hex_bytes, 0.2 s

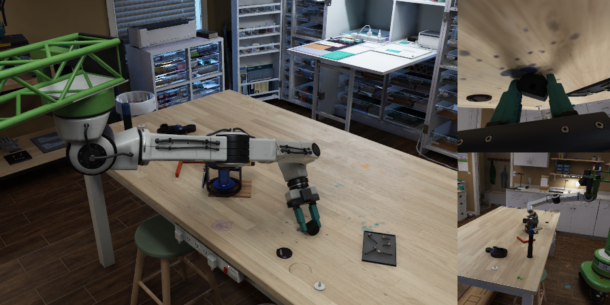R 240 875 1231, 23 74 -63, 94 0 34, 39. Base. Camera 896, -1 44 90, 100 2 0

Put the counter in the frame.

7F88027F88018137FDAAB800800800
